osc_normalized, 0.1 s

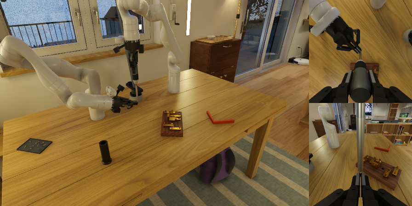R 333 -191 179, 0 94 -34, 100 1 0, 2. L 333 -167 372, 0 1 -100, -78 63 0, 31. Camera 1186 -617 687, -73 49 -48, 57 82 -3

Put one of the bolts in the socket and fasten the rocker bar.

[0.000, 0.000, 0.000, 0.000, 0.000, 0.000, 0.99, -0.003, -0.001, 0.000, -0.002, 0.003, -0.149, 1.00]
